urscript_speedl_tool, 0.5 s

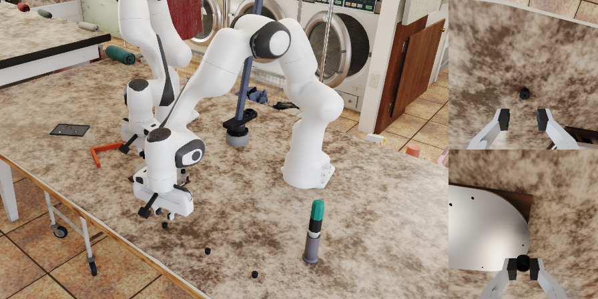R -286 846 1401, -1 100 1, -81 -1 58, 16. L -175 866 1079, 0 100 0, -88 0 48, 35. Camera 924, 1 51 86, 100 -2 0

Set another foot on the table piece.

speedl(in_tool([0.000, -0.003, 0.007, 0.00, 0.00, 0.00]), a=5) # right
rq_move(254) # right
speedl(in_tool([0.000, 0.000, 0.000, 0.00, 0.00, 0.00]), a=5) # left
rq_move(144) # left
